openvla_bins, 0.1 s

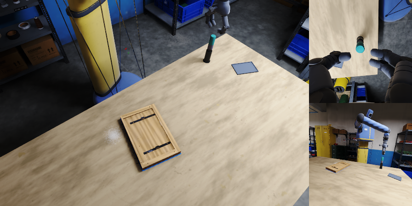R 357 -436 1209, -1 59 81, -46 -72 52, 48, tips 0 -36 159, 15 34 160, -15 35 160. Base. Camera 954, 1 -60 -80

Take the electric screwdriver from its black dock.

128 129 129 128 128 128 81 128 128 128 128 128 128 128 128 128 128 128 128
